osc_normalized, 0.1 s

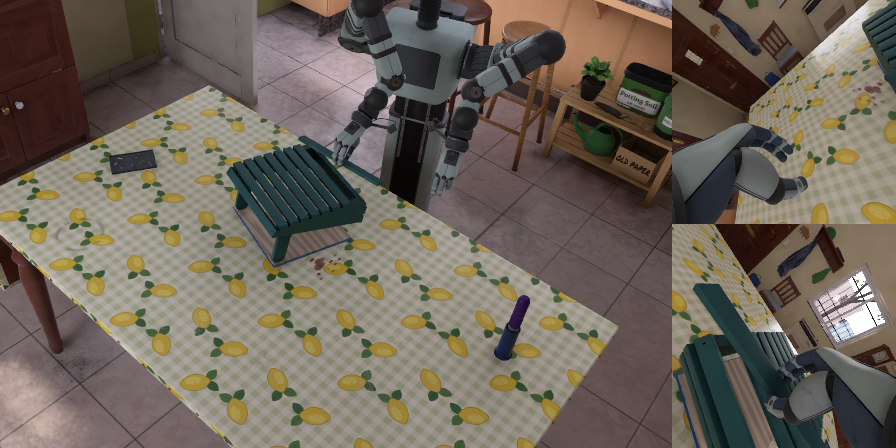R 461 -102 236, 15 -16 -98, 93 -31 19, 21, tips 13 24 104, 20 59 105, 5 58 105, -9 36 47. L 513 195 277, -3 -4 -100, -100 -2 3, 31, tips 13 -18 104, 20 -61 105, 5 -61 105, -8 -34 55. Base. Camera 1959 345 1449, -70 -21 -69, -35 93 7

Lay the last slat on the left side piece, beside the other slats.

[-0.023, -0.028, -0.013, 0.025, 0.008, -0.106, 0.84, 0.000, 0.000, 0.000, 0.000, 0.000, 0.000, 0.000, 0.000, 0.000, 0.000, 0.000, 0.000, -0.012, 0.008, 0.001, 0.015, -0.013, -0.010, 0.24, 0.000, 0.000, 0.000, 0.000, 0.000, 0.000, 0.000, 0.000, 0.000, 0.000, 0.000, 0.000, 0.000, 0.000, 0.000]
